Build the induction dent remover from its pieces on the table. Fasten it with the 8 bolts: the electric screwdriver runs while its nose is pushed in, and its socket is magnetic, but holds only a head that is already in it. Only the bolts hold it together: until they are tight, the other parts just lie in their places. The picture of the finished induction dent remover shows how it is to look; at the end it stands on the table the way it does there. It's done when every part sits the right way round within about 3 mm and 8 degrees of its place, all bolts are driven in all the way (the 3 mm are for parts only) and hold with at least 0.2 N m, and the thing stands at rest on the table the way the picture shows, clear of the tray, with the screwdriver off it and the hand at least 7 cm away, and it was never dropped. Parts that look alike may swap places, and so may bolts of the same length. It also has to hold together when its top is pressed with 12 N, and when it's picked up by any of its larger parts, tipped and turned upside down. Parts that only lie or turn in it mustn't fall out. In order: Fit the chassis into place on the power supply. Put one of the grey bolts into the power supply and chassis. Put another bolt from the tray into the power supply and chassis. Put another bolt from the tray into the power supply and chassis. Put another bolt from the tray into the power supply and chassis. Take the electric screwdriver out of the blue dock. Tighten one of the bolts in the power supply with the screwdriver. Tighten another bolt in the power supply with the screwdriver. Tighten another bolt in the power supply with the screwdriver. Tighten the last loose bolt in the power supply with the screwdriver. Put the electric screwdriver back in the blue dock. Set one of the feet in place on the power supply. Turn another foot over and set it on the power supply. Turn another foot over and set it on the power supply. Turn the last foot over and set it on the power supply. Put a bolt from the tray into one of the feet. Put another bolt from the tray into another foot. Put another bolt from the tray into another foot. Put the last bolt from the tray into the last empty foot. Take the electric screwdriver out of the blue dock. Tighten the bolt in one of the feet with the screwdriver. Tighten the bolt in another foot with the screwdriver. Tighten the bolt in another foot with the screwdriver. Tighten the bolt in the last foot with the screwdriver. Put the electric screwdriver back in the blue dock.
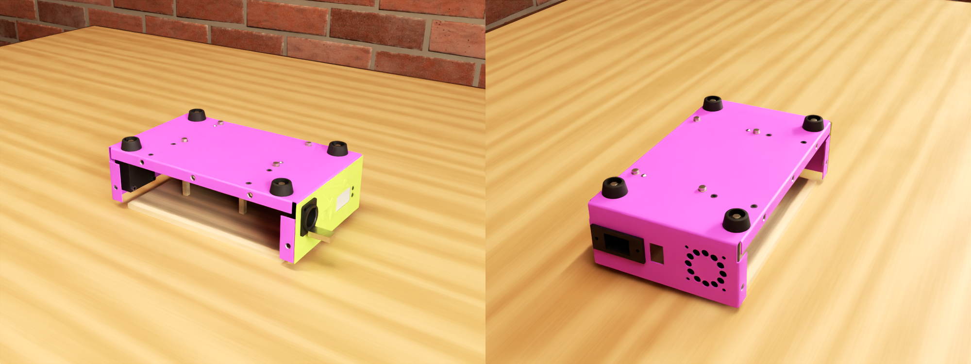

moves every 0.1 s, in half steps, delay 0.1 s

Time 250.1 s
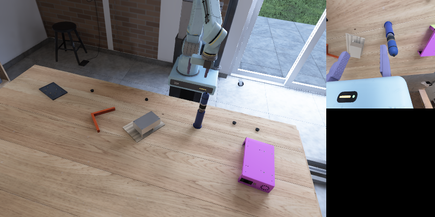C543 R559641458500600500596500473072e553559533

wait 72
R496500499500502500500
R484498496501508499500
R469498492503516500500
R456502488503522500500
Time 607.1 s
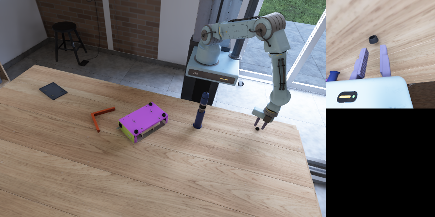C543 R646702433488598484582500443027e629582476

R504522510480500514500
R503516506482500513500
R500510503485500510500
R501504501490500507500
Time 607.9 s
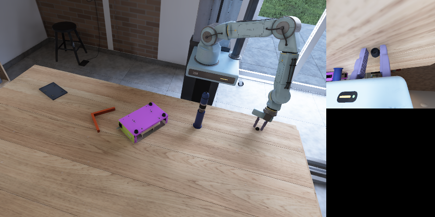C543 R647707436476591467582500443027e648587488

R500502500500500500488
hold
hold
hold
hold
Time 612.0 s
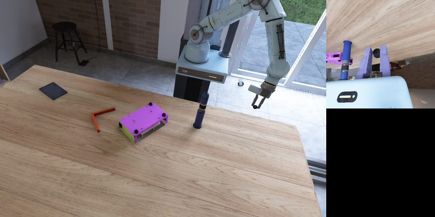C543 R625671441477591467582500443018e610561502

B500479500
hold
hold
hold
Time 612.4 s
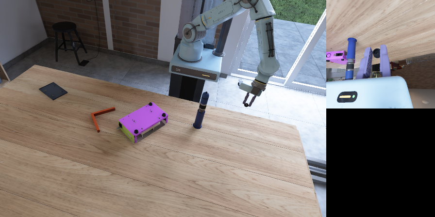C543 R620671443477591467582500443018e604561503

hold
hold
hold
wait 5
R500488500
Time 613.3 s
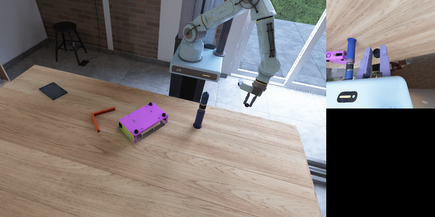C543 R620671443476591467582500443018e605561503

R497474500
R494458500503500497500
R489448500507500496500
R477438500513502493500
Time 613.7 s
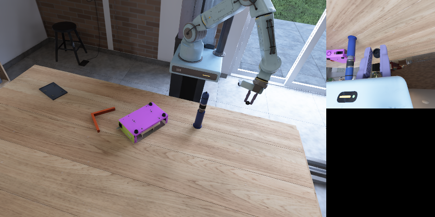C543 R620664443477592468582500442018e599556505

R466434501517502488500
R449430498524504481500
R434432500531506477500
R425438500535506473500
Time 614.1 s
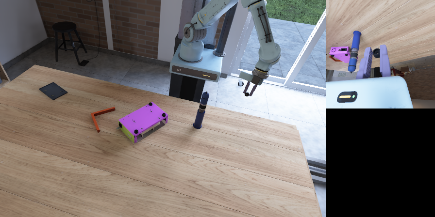C543 R611649443487598483580500440018e580548505

R421446501538508470500
R414456500538512470500
R409464499538514467500
R408472497535516467500
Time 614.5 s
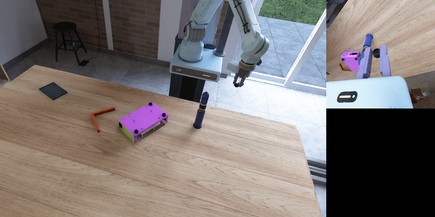C543 R595639443505600506576500436018e564546504

R407474496533520468500
R404478496532522467500
R404484496529524467500
R405488495526526467500
